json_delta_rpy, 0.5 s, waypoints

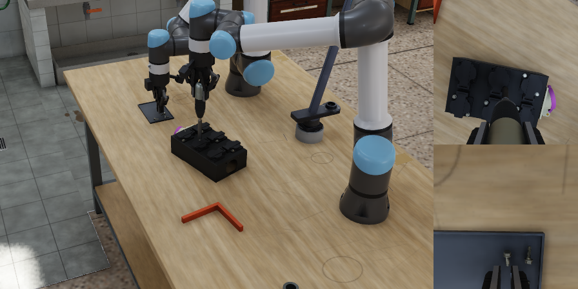R 449 -344 803, 1 1 -100, -2 100 1, 10. L 422 -20 1022, 2 1 -100, 50 -87 0, 34. Camera 1084 1538 1946, -35 -76 -55, -91 41 2

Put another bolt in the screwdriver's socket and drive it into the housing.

{"right": {"position": {"x": -0.1, "y": 0.1, "z": 0.3}}, "left": {"position": {"x": 0.0, "y": -0.2, "z": -12.7}, "grip": 0.28}}
